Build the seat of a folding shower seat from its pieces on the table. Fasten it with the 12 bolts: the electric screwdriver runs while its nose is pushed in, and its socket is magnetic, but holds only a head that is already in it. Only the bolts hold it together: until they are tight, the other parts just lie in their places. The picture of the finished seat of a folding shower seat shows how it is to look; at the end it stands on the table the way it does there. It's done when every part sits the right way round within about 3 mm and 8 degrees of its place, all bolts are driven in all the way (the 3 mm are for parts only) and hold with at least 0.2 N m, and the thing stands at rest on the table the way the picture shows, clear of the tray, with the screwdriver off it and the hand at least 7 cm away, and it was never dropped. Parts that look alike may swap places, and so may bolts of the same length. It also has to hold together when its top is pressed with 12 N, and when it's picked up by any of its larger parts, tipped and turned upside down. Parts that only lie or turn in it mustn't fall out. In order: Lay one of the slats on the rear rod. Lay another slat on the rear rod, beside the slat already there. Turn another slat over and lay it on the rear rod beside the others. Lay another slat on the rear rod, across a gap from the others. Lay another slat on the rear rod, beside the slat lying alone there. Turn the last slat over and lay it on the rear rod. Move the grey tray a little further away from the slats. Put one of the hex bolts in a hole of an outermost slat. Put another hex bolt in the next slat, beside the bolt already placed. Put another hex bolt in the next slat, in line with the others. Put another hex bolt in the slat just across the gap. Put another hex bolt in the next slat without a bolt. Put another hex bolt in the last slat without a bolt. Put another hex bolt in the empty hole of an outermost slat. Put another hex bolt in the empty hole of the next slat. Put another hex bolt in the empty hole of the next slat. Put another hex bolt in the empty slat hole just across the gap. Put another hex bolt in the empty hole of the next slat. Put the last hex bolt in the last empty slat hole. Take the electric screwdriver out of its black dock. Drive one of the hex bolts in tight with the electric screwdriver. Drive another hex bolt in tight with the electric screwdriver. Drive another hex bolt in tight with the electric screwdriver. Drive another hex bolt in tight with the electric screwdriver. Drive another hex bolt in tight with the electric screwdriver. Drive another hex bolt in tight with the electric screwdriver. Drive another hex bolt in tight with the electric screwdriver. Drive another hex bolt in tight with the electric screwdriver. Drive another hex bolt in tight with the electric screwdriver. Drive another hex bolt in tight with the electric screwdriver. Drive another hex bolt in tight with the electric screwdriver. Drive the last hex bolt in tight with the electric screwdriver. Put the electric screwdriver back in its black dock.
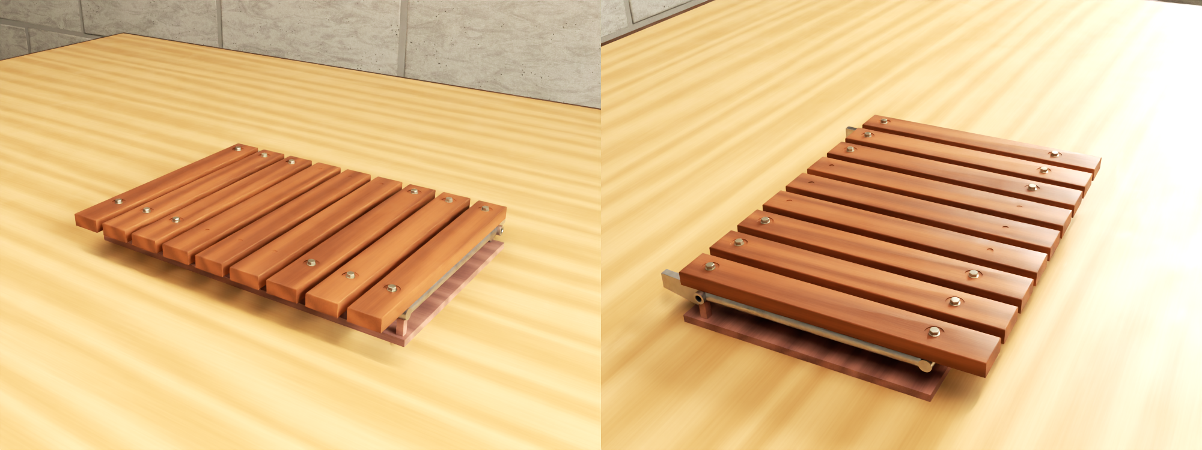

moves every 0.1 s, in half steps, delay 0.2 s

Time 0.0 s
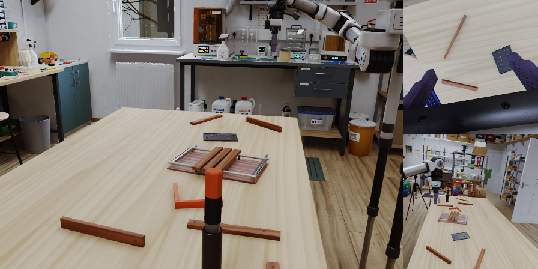C517 R574529665500600500482500402110e655501691

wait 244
R500492500
R500476500e500476500
R500462500e500460500
R500458500e502454501
R500466500
R500478500e500478500
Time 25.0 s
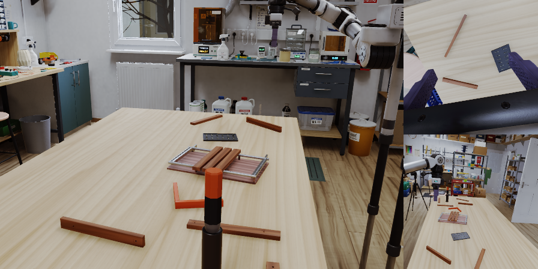C517 R574522665500600500482500402110e655494691

hold
hold
hold
hold
hold
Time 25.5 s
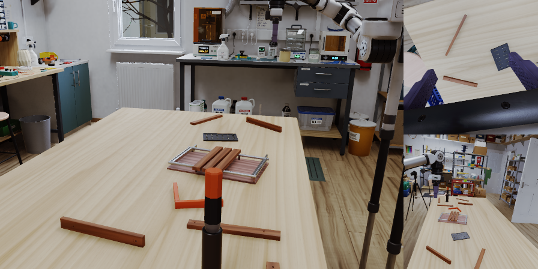C517 R574519665500600500482500402110e655491691

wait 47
R500502500500500500460
R497512500500504500460
R494526498500510500460
R487550498500518500460
R481574499500526500468
R475594497500532500500
